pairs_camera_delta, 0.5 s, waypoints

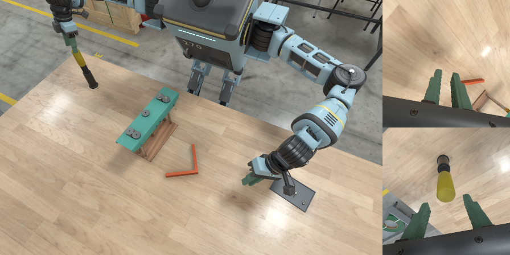R -528 -357 1022, -14 66 74, 68 61 -42, 58. L 195 184 790, -45 57 69, -89 -21 -41, 17. Base. Camera 901, -2 -54 -84

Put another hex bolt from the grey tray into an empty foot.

R: position x=+0 y=+0 z=+0 | L: position x=+183 y=+61 z=+24 rotation rx=+11.0 ry=+10.0 rz=-26.6 | base forward=+0 left=+0 turn_left=+0.0
